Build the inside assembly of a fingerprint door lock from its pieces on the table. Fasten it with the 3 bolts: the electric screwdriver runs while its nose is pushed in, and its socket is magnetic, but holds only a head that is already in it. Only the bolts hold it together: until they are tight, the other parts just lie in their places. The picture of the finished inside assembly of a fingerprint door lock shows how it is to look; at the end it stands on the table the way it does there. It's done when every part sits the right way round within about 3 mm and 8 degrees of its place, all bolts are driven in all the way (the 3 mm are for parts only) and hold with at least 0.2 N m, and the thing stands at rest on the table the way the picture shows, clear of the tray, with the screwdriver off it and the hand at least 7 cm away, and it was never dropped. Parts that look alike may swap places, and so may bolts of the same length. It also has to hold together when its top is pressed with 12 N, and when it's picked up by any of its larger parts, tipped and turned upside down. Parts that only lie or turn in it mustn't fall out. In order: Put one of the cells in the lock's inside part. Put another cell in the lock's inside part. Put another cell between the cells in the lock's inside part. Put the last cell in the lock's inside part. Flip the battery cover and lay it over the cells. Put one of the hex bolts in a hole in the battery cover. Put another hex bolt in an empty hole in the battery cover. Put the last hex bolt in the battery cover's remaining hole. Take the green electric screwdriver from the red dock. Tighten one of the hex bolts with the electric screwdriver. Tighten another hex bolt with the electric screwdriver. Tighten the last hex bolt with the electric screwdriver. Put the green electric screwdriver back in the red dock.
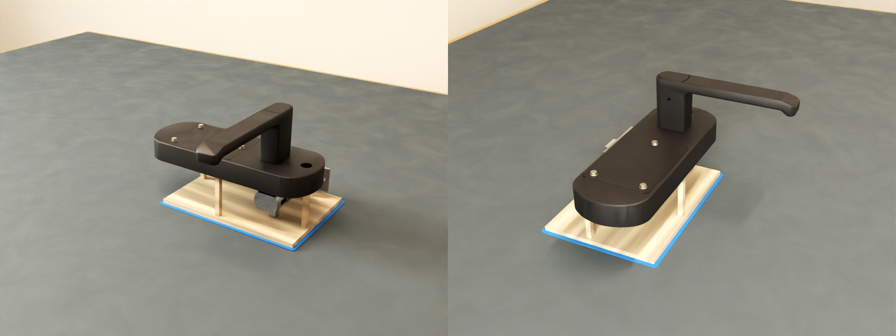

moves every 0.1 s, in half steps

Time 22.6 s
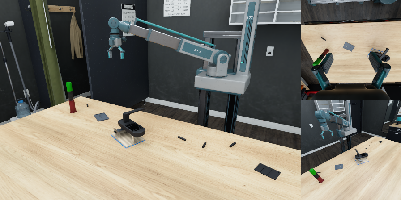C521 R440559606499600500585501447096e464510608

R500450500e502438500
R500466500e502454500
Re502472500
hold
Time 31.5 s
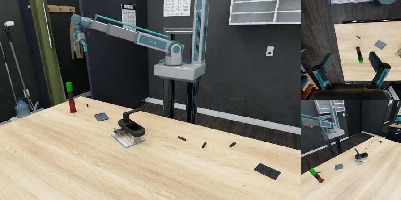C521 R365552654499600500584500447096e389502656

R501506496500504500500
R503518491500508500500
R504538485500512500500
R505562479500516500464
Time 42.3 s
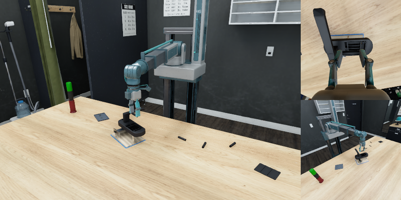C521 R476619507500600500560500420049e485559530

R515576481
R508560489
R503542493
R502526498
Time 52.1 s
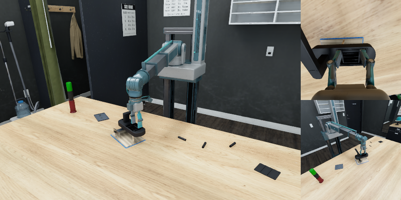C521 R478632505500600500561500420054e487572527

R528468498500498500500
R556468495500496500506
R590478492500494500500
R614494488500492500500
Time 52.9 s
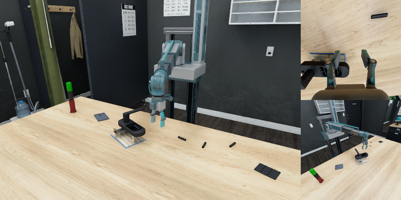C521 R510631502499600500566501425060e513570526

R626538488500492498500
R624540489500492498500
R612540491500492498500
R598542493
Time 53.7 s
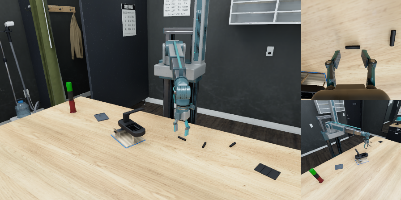C521 R540644499500600500572500430060e540582523

R512512498
hold
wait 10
R500502500
R500504500
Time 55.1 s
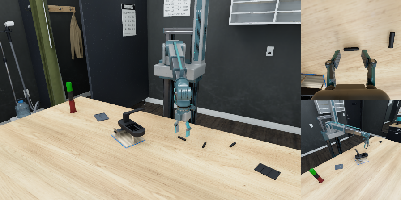C521 R541645499500600500572500430060e541583523

R500508498
R500516498
R502522498
R502524500
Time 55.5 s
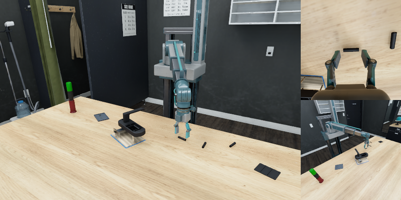C521 R541647499500600500572500430060e541585523

R502522500
R500518500
R500512500
hold
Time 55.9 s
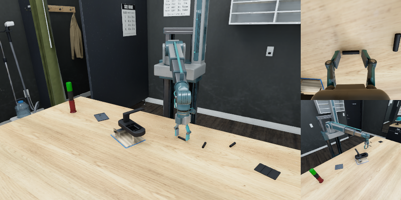C521 R541651499500600500572500430060e541588523

R500502500500500502483
hold
hold
hold
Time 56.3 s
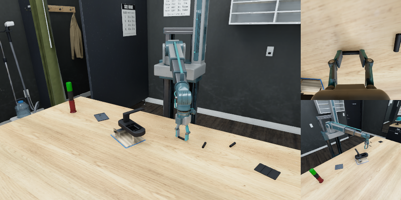C521 R541651499499600500572500430049e541588523

hold
R500500500500500500492
hold
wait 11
R500496500
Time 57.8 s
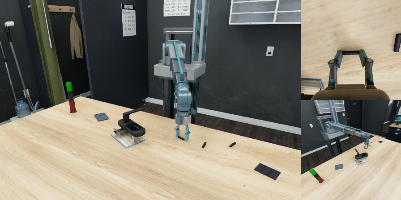C521 R541651499499600500572500430049e541588523

R500492500
R498482500
R492474501
R474462502500502500500
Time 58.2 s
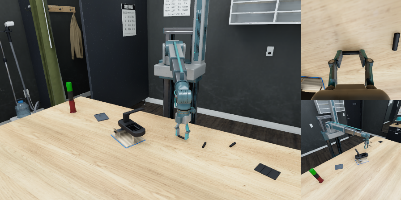C521 R541648499499600500572500430049e541586523

R452450503500504500500
R422442504500506500500
R398438506500506500500
R386440506500506500500
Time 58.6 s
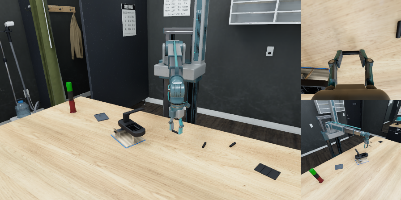C521 R530639499500600500570500428049e532578523

R381444504500506500500
R379448503500508500500
R375450501500508500500
R375454501500508500500
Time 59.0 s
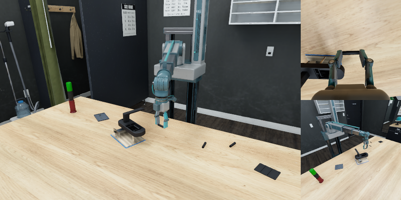C521 R510630500500600500567500426049e514570524

R375460503500508502500
R375468505500508502500
R376478507500508502500
R384494506500508500500
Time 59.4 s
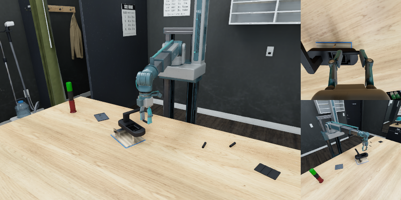C521 R489624500500600500563500423049e496565524

R397508504
R424524504500504500500
R448534502
R472534502500502502500
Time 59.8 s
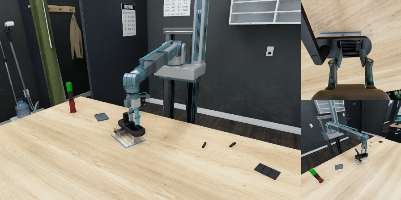C521 R474627501500600500561500421049e483568524

R486526500
hold
R500506500
hold
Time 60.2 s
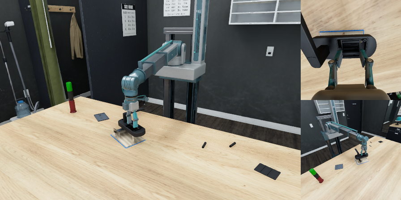C521 R472630501500600500561500421049e482570524

hold
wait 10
R500504500
R500508500
R500514500
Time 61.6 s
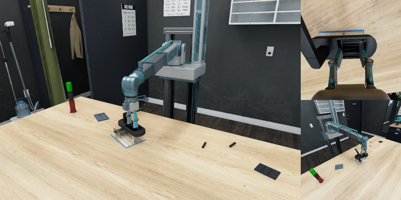C521 R472631501500600500561500421049e482571524

R500516500
R500514500
R500510500
R502506498
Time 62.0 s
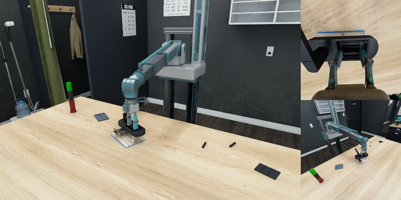C521 R472633501500600500561500421049e482573524

R502504498
hold
hold
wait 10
R500500500500500500514
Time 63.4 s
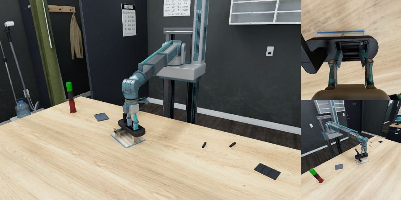C521 R473634501499600500561500421049e482573523

R500500500500500500505
hold
hold
hold
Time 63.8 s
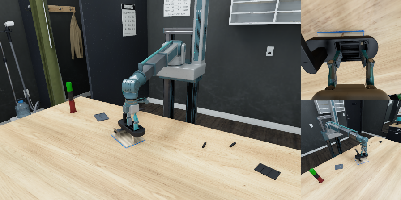C521 R473634501499600500561500421054e482573523

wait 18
R500498500
R500494500
R502484500
R506476499500498500500
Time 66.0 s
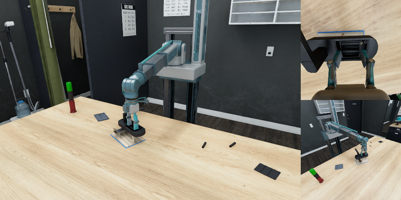C521 R473633501499600500561500421054e482573523

R525466494500486500500
R551462488500468500506
R584466483500450500500
R610474479500434500500
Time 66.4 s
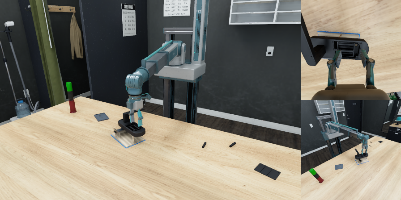C521 R480627499499600500572500430057e488568522

R626488474500426500500
R631498473500422498500
R633506471500420498500
R633512473500420498500
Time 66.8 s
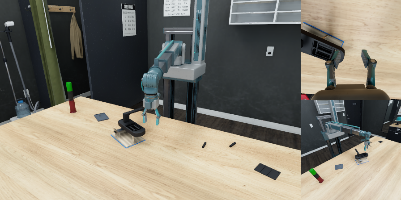C521 R501626495500600500595500467060e507566519

R633516473500420498500
R632518475500422498500
R630520476500422498500
R628522476498422498500
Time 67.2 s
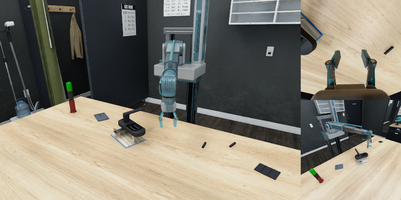C521 R520628491500600500600500507060e526569515

R628526474498422500500
R629528474500422500500
R627532472500424500500
R625536470500426498500
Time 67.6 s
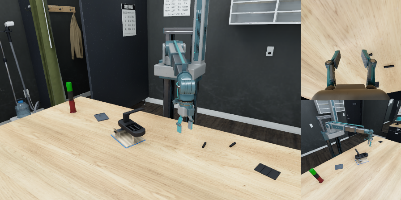C521 R544633486500600500583500555060e545573511

R613540472500434498500
R600540476500442498500
R580538481500454498500
R561538488500464498500
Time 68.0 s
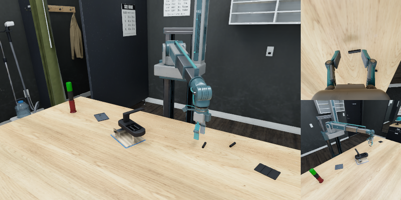C521 R562640482500600500559500581060e560579507

R539532492500478500500
R522526497500488500500
R510516498
hold
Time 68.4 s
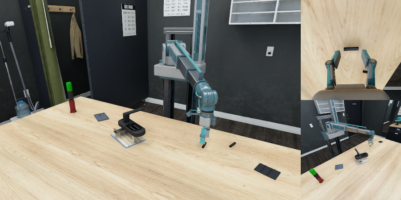C521 R567645481500600500550500586060e564583505

hold
hold
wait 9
R500502500
R500506500
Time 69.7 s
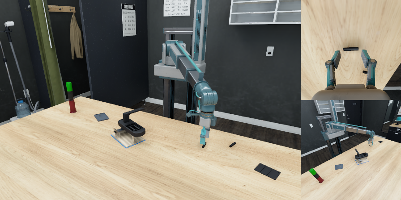C521 R567645481500600500550500586060e564583505

R500512500500498500500
R500518500
R500524500
R500524500
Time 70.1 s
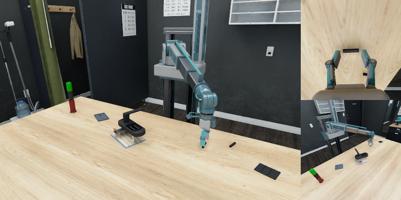C521 R567648481500600500550500587060e564586505

R500520500
R500514500
hold
R500504500500500500483
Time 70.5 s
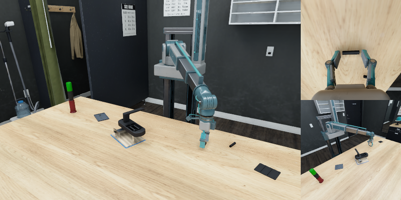C521 R567650481500600500550500587060e564588505

R500502500
hold
hold
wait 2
R500500500500500500492
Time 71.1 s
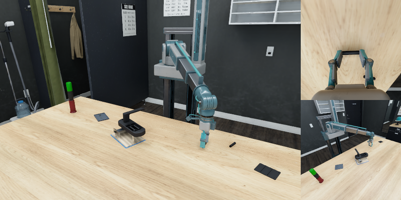C521 R567651481500600500550500587049e564588505

hold
hold
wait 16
R500496500
R500488500
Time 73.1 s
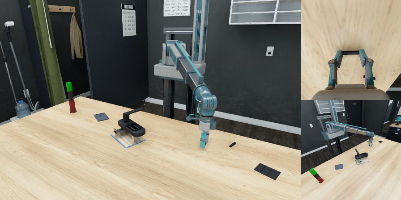C521 R567650481500600500550500587049e564588505

R498480502500502500500
R485470504500510500500
R459458510500526500500
R430450517500542500500
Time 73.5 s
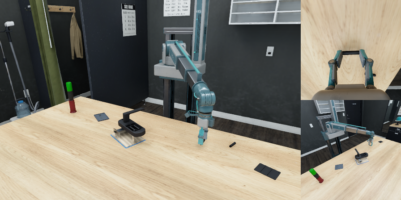C521 R563645482500600500557500582049e562584506

R404448523500558500500
R389450527500568500500
R379450527500574500500
R375450528500576500500
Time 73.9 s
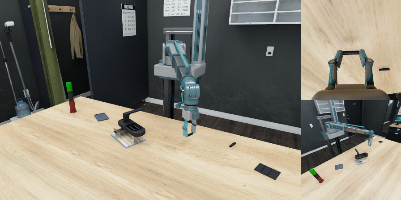C521 R545636486501600499584500555049e547577511

R375456530500576502500
R375460530500576502500
R373464532500578502500
R371466532502578500500
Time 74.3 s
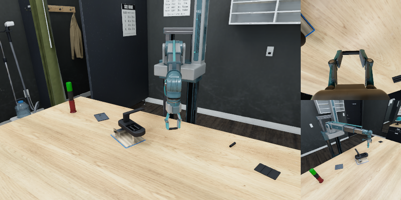C521 R524630491500600499599500513049e529570516

R371468530502578500500
R373470530500578500500
R373472530500580502500
R373478532500580502500
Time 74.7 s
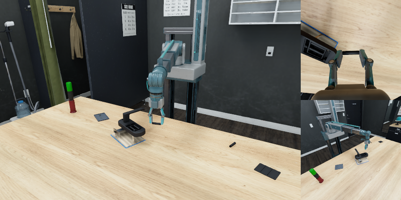C521 R503625497500600499595499468049e510566520

R373486532502578502500
R379496529500574500500
R391504525500566500500
R408516520500556502500
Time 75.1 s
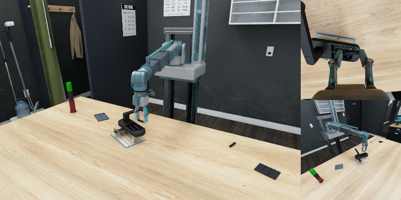C521 R483624501500600499573499432049e493565524

R432526517500542502500
R453532511500528502500
R475530506
R488522504500506500500
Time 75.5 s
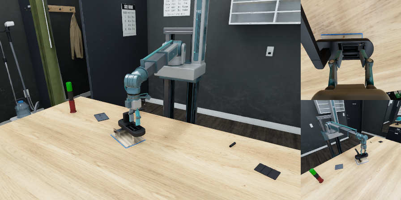C521 R475629503500600499561500421049e485569526

R496512501
hold
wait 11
R500502500
R500506500
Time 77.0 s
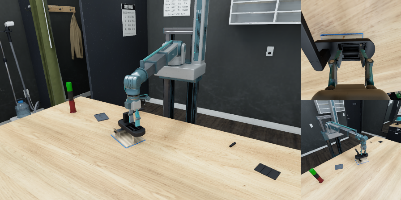C521 R475630503500600499561500421049e484570526

R500512500
R500518500502502502500
R500518500
R500516502
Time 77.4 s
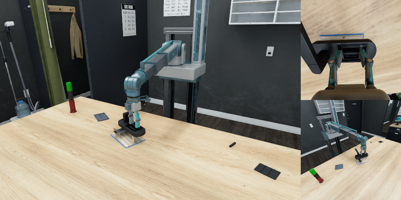C521 R475632503499600500561500421049e485572526

R500510502500500500500
R500506502
hold
R500502500
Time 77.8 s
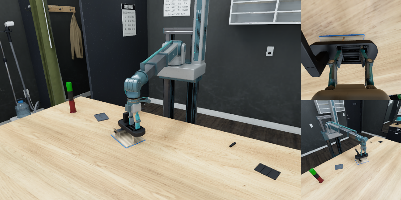C521 R475634503499600500561501420049e485573526

R498502500
hold
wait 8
R500500500500500500514
R500500500500500500505
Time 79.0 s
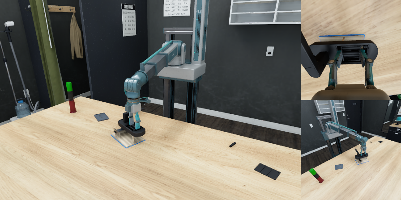C521 R475634503499600500561500420049e484573526

hold
hold
hold
hold
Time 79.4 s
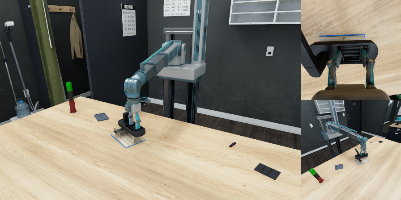C521 R475634503499600500561501420054e484573526

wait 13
R500498500
R500494500
R502486500
R504478499
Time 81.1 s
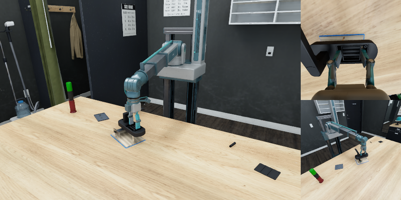C521 R475633503499600500561500420054e484573526

R520472497500492500500
R547470493500482500506
R579474486500470500500
R604478482500462500500
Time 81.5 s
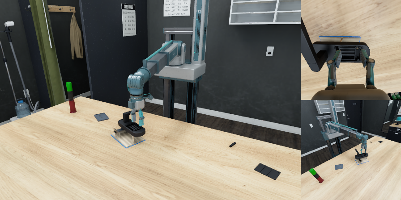C521 R481628502499600500567500426058e490569525

R620488479500456500500
R628496476500452500500
R632504475500452498500
R634506477500452498500
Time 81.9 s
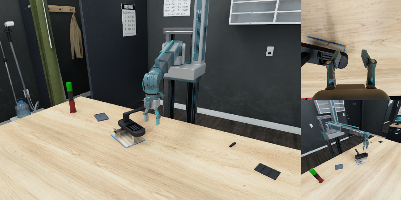C521 R499627499499600500582501443060e508567522

R634510479500452498500
R634510479500452500500
R634512477500452500500
R632512477500452498500
